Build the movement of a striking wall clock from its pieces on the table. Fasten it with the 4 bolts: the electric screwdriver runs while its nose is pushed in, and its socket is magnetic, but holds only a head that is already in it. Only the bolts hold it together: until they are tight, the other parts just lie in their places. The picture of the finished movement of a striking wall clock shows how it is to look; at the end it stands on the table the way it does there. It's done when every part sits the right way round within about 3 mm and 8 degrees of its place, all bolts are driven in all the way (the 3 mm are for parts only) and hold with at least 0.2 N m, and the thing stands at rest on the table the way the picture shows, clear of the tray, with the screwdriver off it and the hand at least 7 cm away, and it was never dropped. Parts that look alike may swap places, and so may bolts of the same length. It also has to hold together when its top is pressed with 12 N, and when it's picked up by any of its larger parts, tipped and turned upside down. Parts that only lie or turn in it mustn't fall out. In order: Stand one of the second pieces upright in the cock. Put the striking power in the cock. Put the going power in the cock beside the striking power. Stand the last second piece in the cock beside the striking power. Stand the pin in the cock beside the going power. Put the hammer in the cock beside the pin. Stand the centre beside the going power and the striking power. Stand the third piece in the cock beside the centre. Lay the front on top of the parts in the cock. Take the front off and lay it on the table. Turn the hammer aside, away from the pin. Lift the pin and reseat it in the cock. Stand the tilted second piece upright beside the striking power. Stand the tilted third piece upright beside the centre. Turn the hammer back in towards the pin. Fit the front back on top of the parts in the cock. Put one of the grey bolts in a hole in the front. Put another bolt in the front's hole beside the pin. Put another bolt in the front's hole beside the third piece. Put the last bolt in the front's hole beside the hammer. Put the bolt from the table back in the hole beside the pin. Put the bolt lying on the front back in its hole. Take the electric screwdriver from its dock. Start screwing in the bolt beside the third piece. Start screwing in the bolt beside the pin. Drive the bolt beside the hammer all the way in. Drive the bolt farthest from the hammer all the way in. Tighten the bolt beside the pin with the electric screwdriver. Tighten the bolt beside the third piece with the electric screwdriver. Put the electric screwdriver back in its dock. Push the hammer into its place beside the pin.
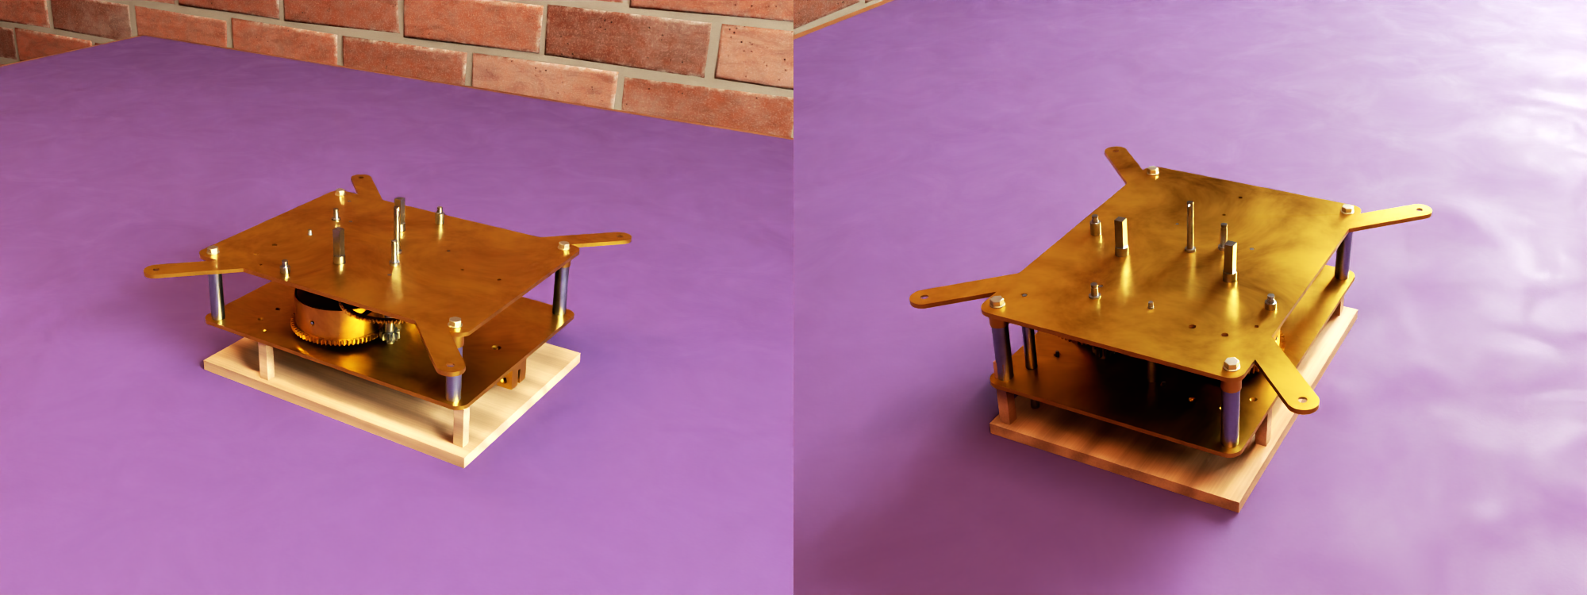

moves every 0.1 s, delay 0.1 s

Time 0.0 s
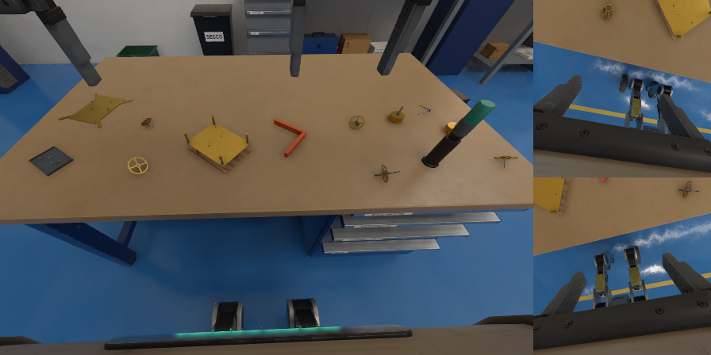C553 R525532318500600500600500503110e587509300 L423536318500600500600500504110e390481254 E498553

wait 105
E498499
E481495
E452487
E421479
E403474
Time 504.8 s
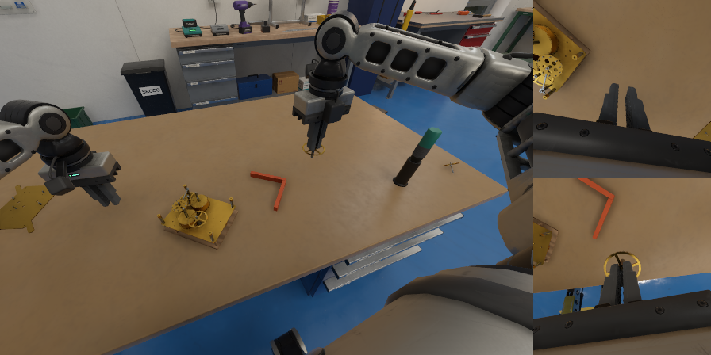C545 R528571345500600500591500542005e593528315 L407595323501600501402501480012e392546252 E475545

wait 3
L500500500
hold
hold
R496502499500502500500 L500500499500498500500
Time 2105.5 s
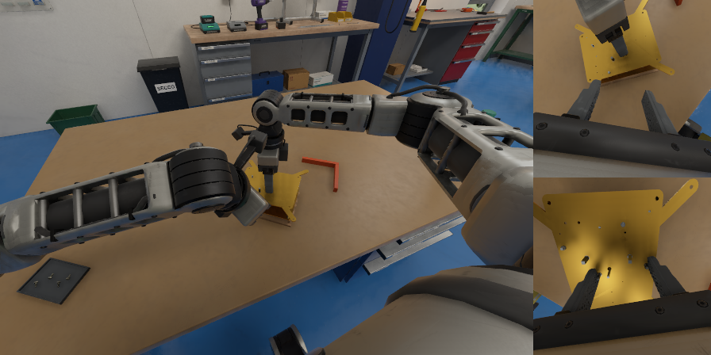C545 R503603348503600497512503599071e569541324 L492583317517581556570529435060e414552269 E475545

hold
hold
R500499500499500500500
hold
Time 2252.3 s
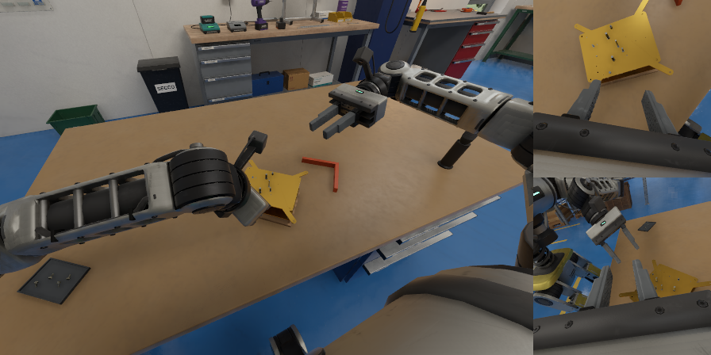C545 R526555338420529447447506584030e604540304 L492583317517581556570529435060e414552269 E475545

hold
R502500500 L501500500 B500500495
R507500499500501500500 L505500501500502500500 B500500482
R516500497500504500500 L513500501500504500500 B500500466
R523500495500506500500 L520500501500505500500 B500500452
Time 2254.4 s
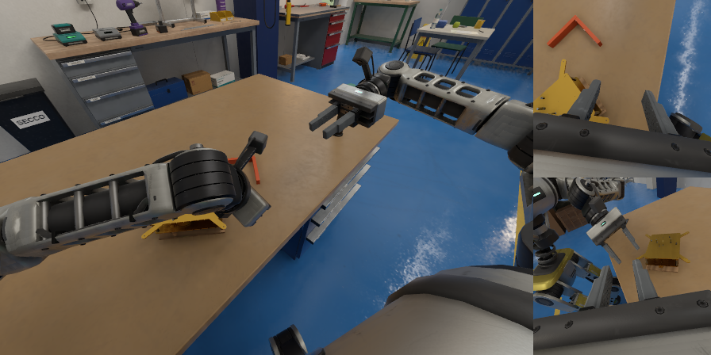C545 R527555338420528447446507584030e604540304 L492583317517581556570530435060e414552268 E475545

hold
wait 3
L495501502498501501504
L484503507494504504500
L473505512491506507505
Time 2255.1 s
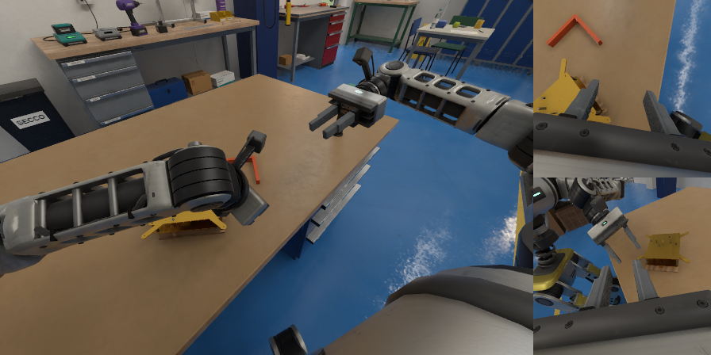C545 R526555338420528447446507584030e604540304 L491583318517583554569529434064e414552268 E475545

L467505515489507508500
L465504515487508509505
L465504514487509508500
L465505514487509507505
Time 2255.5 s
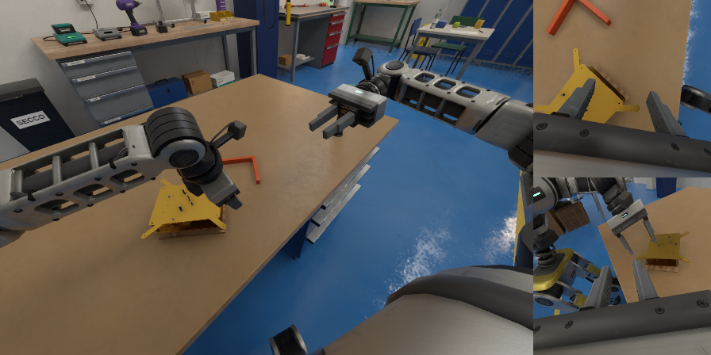C545 R526555338420528447446507584030e604540304 L476585324511592537557524422074e409547267 E475545

L465506514487509507500
L466505514487509507505
L465505514487509507500
L465504514487509506504
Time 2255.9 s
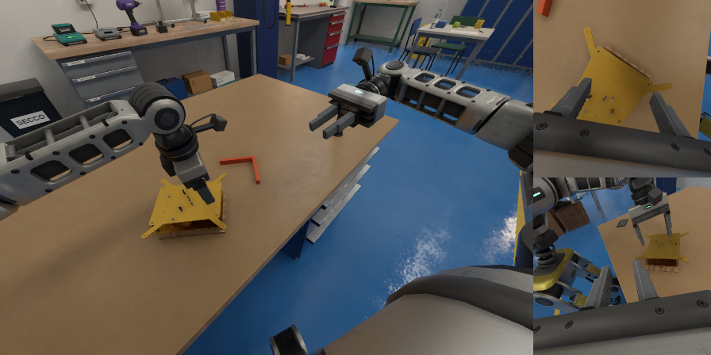C545 R526555338420528447446507584030e604540304 L461588330505599516544512411084e409542268 E475545

L469503513488508505500
L476501510491507504500
L487500505
hold
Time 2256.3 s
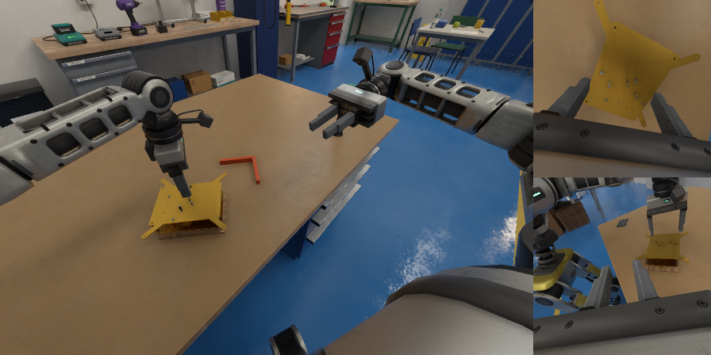C545 R526555338420528447446507584030e604540304 L449589335500600500533500406088e414539272 E475545

hold
hold
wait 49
R500501501
R499504502501501498500
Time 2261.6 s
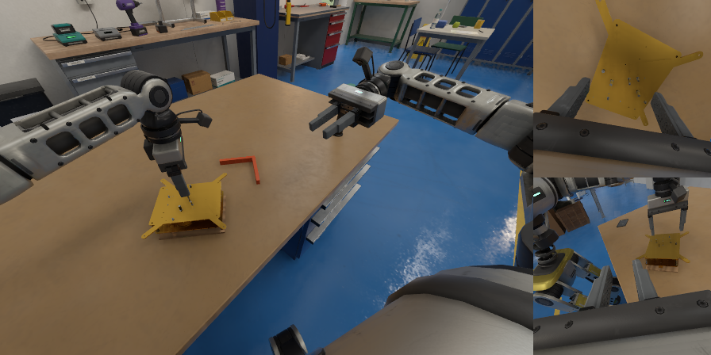C545 R526555338420528447446507584030e604540304 L449589335500600500533500406088e414539272 E475545

R498508504503503497500
R497513508505504495500
R496517511507505493500
R495521514509506492500
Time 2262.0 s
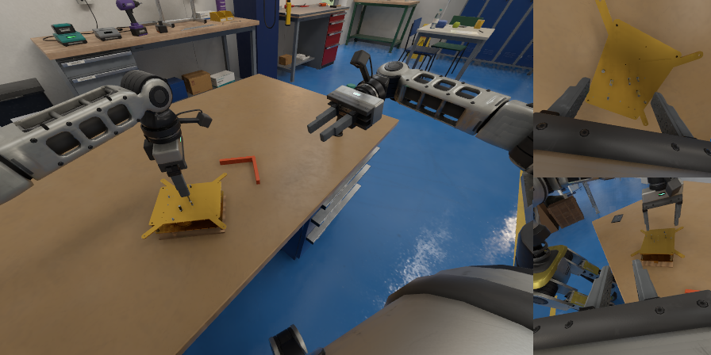C545 R526559340420534451450505586030e604540304 L449589335500600500533500406088e414539272 E475545

R496525517510507491500
R497528521512508489500
R499529525515509488500
R501529528518509488500
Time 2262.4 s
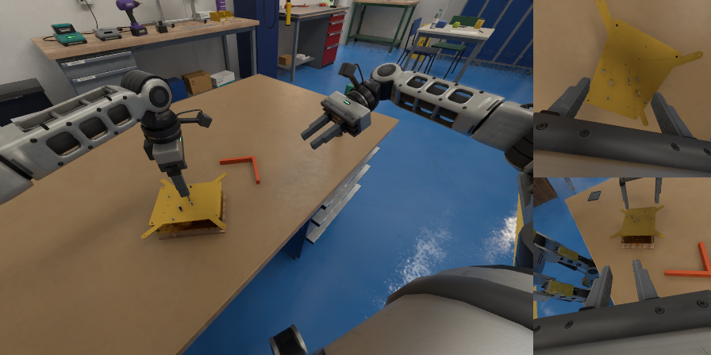C545 R524569348421552466459498591030e603541304 L449589335500600500533500406088e414539272 E475545

R502528532521509488500
R503526536523508488500
R505523539525508488500
R505517540528507489500
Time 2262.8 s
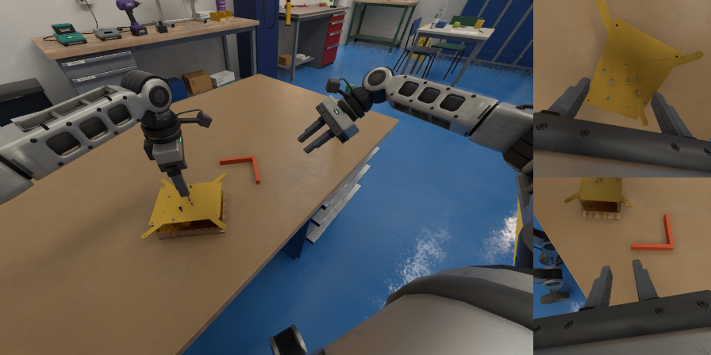C545 R525581362430571494469476592030e603541305 L449589335500600500533500406088e414539272 E475545

R504510541530504490500
R502503541532502491500
R499495540534500491500
R496487536535498492500
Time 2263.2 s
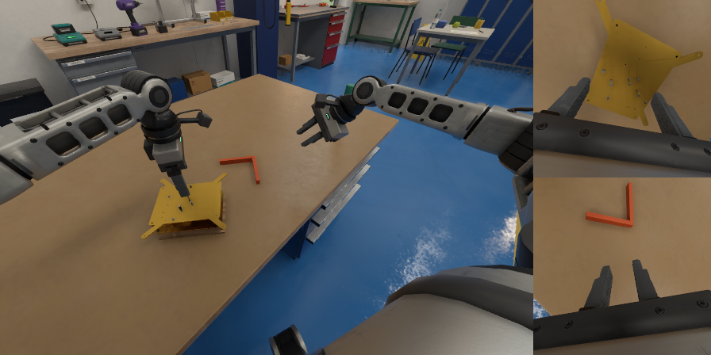C545 R526586380442575532468443576030e602542305 L449589335500600500533500406088e414539272 E475545

R491480531537495494500
R486474524538491494500
R481469516538488494500
R476467507537485495500
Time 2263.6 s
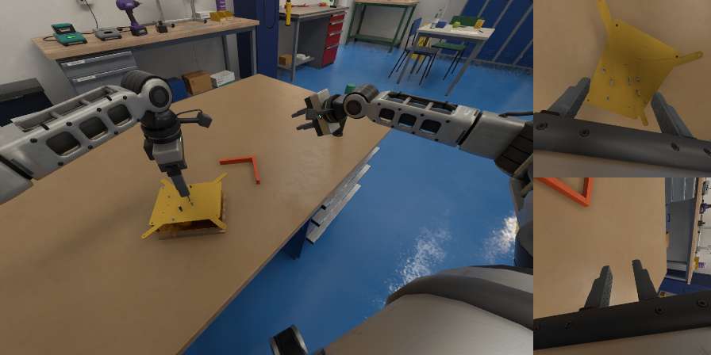C545 R523578393445554564456416533030e601543305 L449589335500600500533500406088e414539272 E475545

R472468497537483495500
R469470487536481494500
R468475478534479493500
R468481469533477493500
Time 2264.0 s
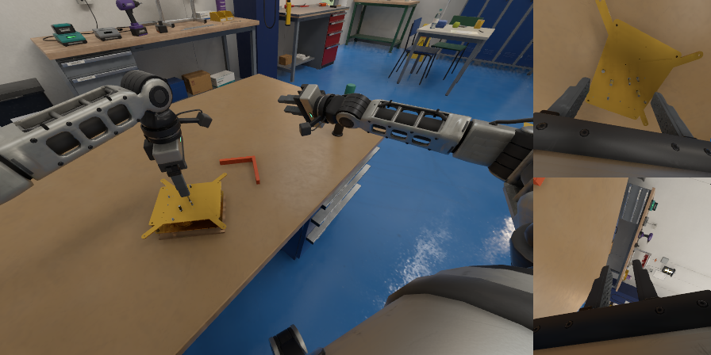C545 R511564393430521569449419473030e601546305 L449589335500600500533500406088e414539272 E475545

R470487462531476494500e499501500
R473493458528476493500
R476501455525476493500e499503500
R480505454523477493500
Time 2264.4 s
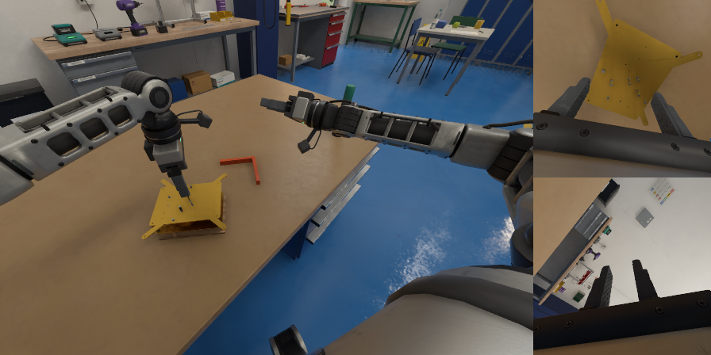C545 R497559377411502545460449424030e600546306 L449589335500600500533500406088e414539272 E475545

R485510455520478493500
R490511458518479494500e499503500
R493514462515481494500
R496515466513483494500
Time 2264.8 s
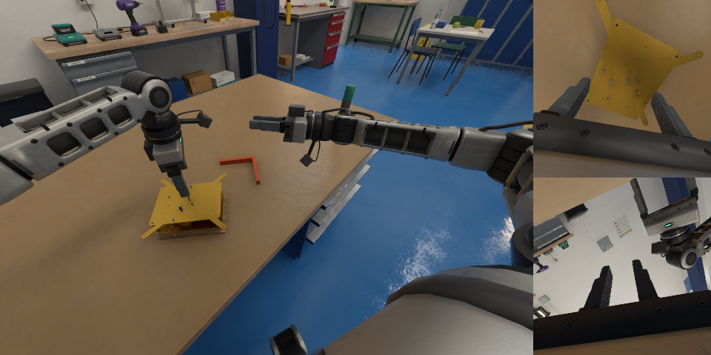C545 R491562357401502514486480403030e600547305 L449589335500600500533500406088e414539272 E475545

R498513471511486495500
R499511477508489496500
R500509483505491497500
R501506488504493498500e499504499
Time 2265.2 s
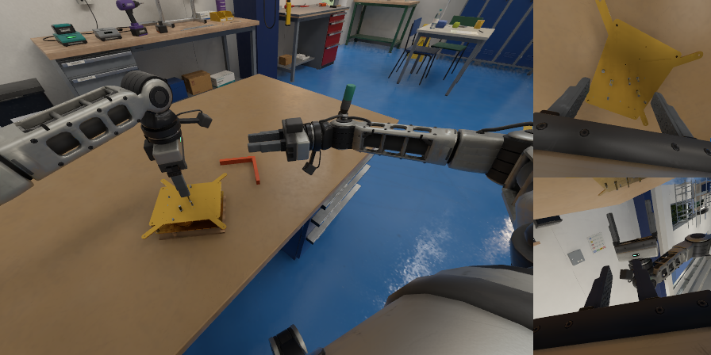C545 R489568344401509493507496400030e600547305 L449589335500600500533500406088e414539272 E475545

R501503494
hold
hold
hold
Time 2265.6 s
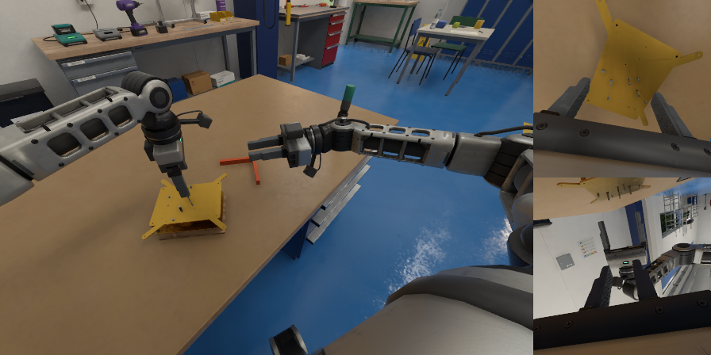C545 R490570341401511487513500401030e600549305 L449589335500600500533500406088e414539272 E475545

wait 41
R499502500500500500505
R496512499
R493524499
R492531500
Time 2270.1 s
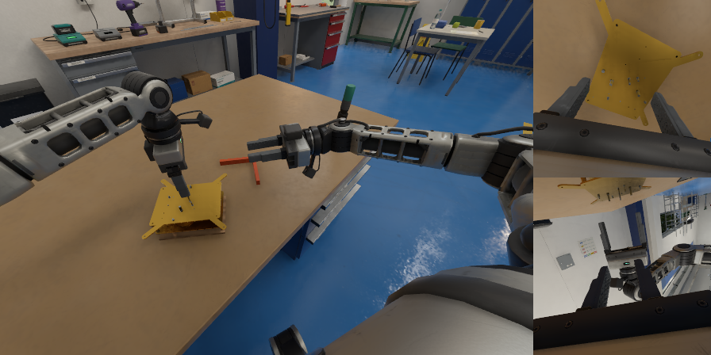C545 R489572341401511487513500401035e599550305 L449589335500600500533500406088e414539272 E475545

R492533501
R492533502
R492532501500500500503
R492532500
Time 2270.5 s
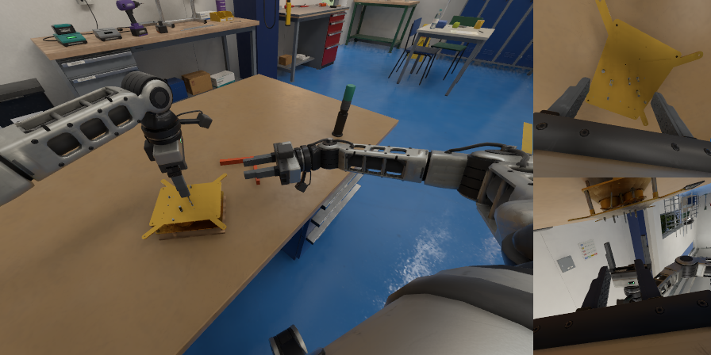C545 R485586341401511487513500401035e594558306 L449589335500600500533500406088e414539272 E475545

R492531500
R493528500e487512503
R494524500500500499500
R496518501
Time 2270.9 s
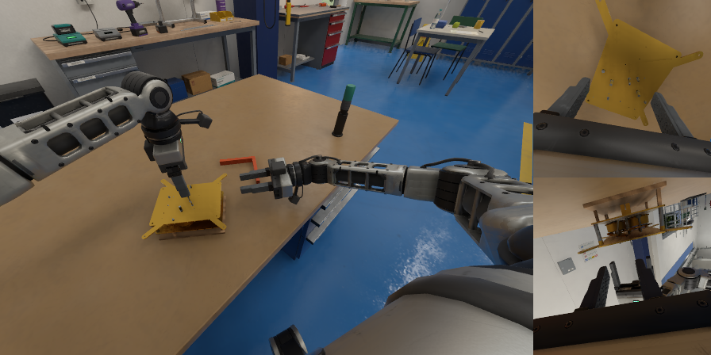C545 R482599341401511487513500401038e588565307 L449589335500600500533500406088e414539272 E475545

R498514500500500500504
R499513500
R499514500
R499509500
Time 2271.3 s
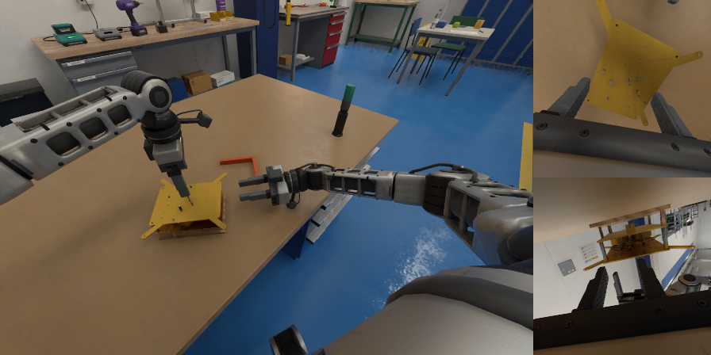C545 R481606341401511487513500401042e585568307 L449589335500600500533500406088e414539272 E475545

R500503500
hold
hold
R500500500500500499503
hold
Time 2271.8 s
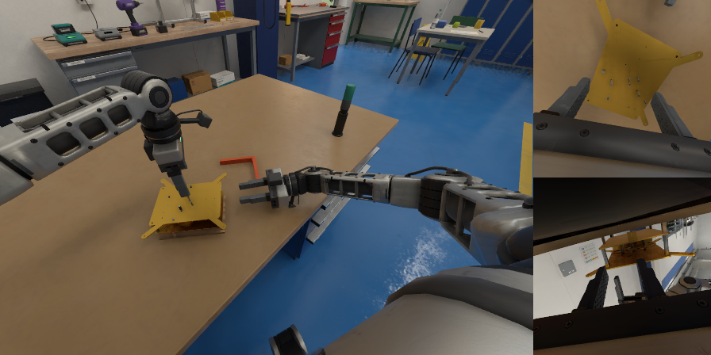C545 R481608341401511487513500401042e583570306 L449589335500600500533500406088e414539272 E475545

R500500500500500500496
hold
hold
hold
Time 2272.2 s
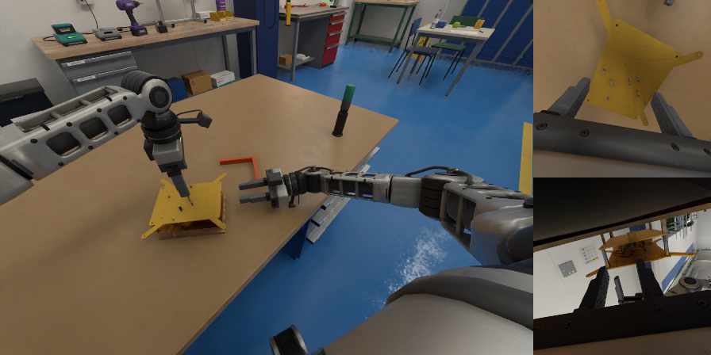C545 R481608341402512487513500401040e584569306 L449589335500600500533500406088e414539272 E475545

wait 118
R500500500500500500494
R496500499
R492500498500500500490
R490500498
R490501498501500500494
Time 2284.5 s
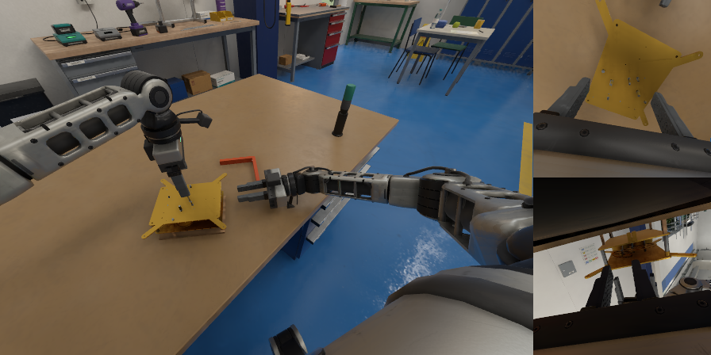C545 R479608341402511487513500401028e583570307 L449589335500600500533500406088e414539272 E475545

R490501498
R490501498500501500494
R490501499
R491501498
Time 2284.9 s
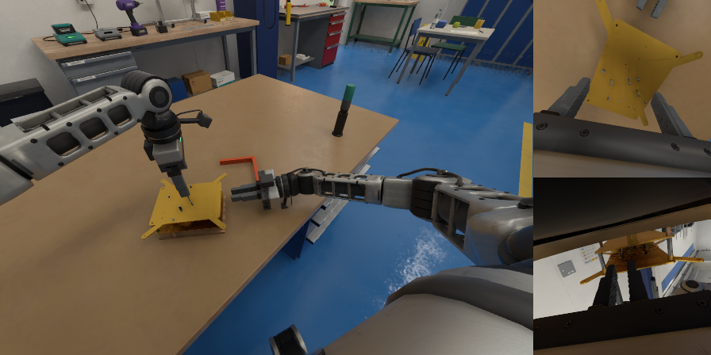C545 R474609340401512488512500401016e580571307 L449589335500600500533500406088e414539272 E475545

R494501499
R497501499
hold
hold
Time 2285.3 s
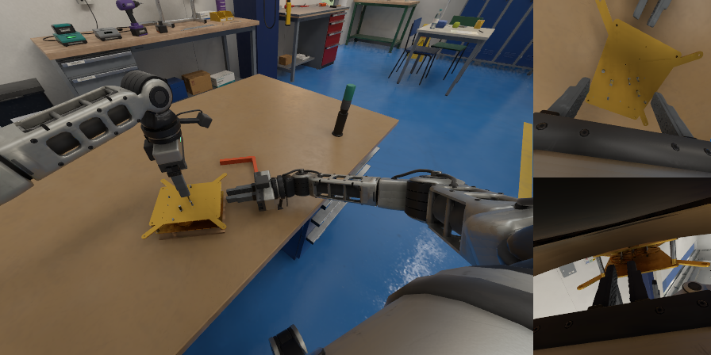C545 R472609339401511488512500401016e578572307 L449589335500600500533500406088e414539272 E475545

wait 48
R499500500
R496500499
R492501499
R490501499
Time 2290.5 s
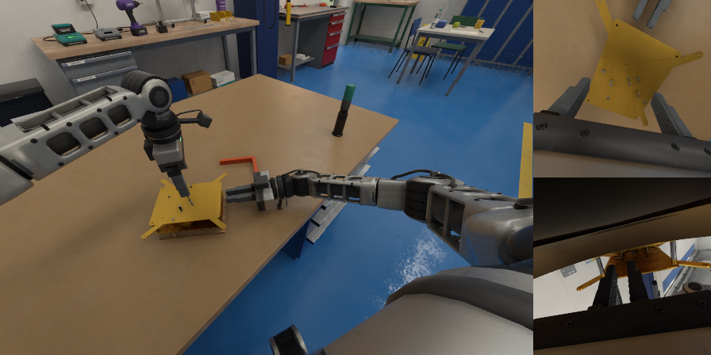C545 R471609339401512488512500401016e578572307 L449589335500600500533500406088e414539272 E475545

R490500499
R490501499
R491502499
R492502498
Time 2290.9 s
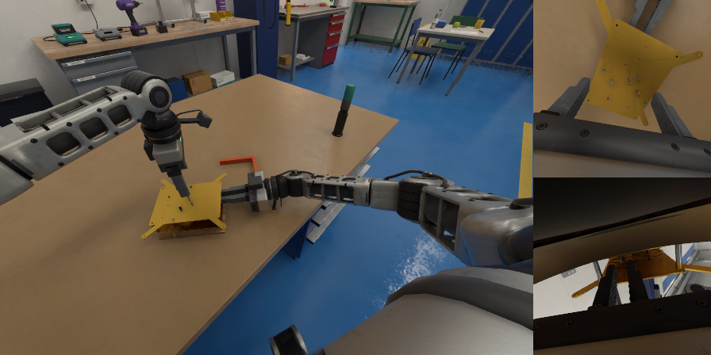C545 R467610339401511488512500401016e575573308 L449589335500600500533500406088e414539272 E475545

R493502498
R493501498
R493501499
R494501499
